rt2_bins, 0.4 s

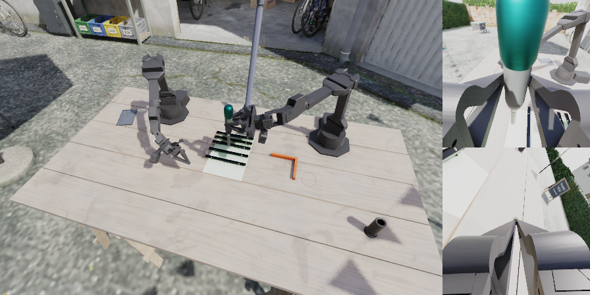R 493 -162 888, 31 83 -46, 68 15 72, 2. L 413 5 1091, 12 -96 -26, -99 -13 0, 29. Camera 1066 196 1683, -64 -22 -73, -29 96 -3

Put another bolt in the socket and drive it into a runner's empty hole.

0 100 194 138 174 208 115 255 128 128 128 128 128 128 182
